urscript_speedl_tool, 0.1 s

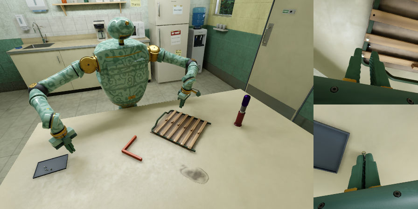R -485 645 545, 11 99 0, 56 -6 82, 2. L 159 609 896, -15 98 11, -56 1 -83, 15. Base. Camera 692, -2 55 83, 100 3 0

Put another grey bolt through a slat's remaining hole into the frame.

speedl(in_tool([-0.098, 0.127, -0.003, -0.10, -0.39, -1.65]), a=5) # right
rq_move(244) # right
speedl(in_tool([0.000, 0.000, 0.000, 0.00, 0.00, 0.00]), a=5) # left
rq_move(220) # left
set_base([0.000, 0.000, 0.00])
